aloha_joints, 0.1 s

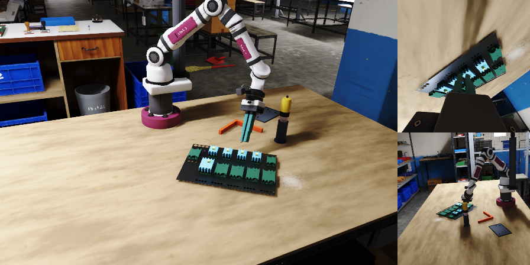R joints -45 43 103 -61 54 -32, 376 192 66, 36 -39 -85, 93 23 28, 6. Camera 1222 -380 621, -80 37 -47, 41 91 2
[-0.780, 0.751, 1.802, -1.071, 0.938, -0.563, 0.08]

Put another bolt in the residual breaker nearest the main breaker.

[-0.767, 0.741, 1.779, -1.069, 1.011, -0.346, 0.00]
